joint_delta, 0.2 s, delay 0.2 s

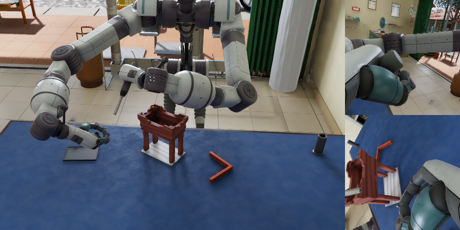R joints 95 46 -72 59 129 -102 1, 703 -305 940, -88 37 -29, 48 70 -53, 0, tips 25 51 133, 28 66 134, 9 55 83. L joints 86 10 -53 91 119 -84 -13, 513 -210 1083, -73 -11 -67, 13 95 -30, 0, tips 48 -80 126, 30 -52 80, 8 -50 81. Torso joints 436. Base. Camera 1868 71 1803, -83 -7 -55, -8 100 0

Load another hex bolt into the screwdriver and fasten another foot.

R475466557455565473381501t501504499i501496498m500500500 L502500500502498500499500t496492494i501494490m500497494 B500500500
